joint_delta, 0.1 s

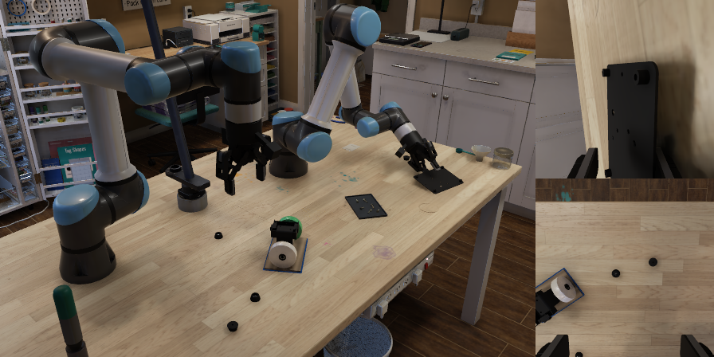R joints 7 -3 93 90 90 7, 512 -228 348, -1 0 -100, 0 -100 0, 85. L joints -72 26 138 169 35 7, 499 706 40, 79 -20 -58, -56 14 -82, 45. Camera 1244 -912 855, -62 64 -45, 72 69 -2

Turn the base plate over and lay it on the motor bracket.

L500500500503494500499
